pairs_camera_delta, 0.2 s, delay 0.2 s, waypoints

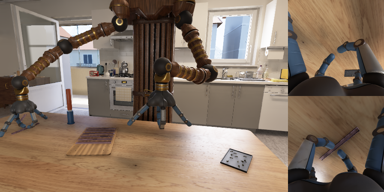R -730 198 1012, -1 98 20, 97 6 -24, 19, tips 0 -20 163, 146 0 157, 0 19 163, -146 0 158. L 78 147 779, -1 98 20, -4 -20 98, 19, tips 0 19 163, 146 0 157, 0 -19 163, -140 0 163. Base. Camera 408, 1 -98 -20

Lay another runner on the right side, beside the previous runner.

R: position x=+0 y=+2 z=+0 rotation rx=-0.2 ry=-0.2 rz=+0.3 grip=-7 thumb thumb_x=+0 thumb_y=+5 thumb_z=+0 index index_x=+0 index_y=+0 index_z=+0 middle middle_x=+0 middle_y=-5 middle_z=+0 ring ring_x=+1 ring_y=+0 ring_z=+0 | L: position x=+1 y=+0 z=+0 grip=-1 thumb thumb_x=+0 thumb_y=-1 thumb_z=+0 index index_x=+0 index_y=+0 index_z=+0 middle middle_x=+0 middle_y=+0 middle_z=+0 ring ring_x=-6 ring_y=+0 ring_z=-6 | base forward=+0 left=+0 turn_left=+0.0
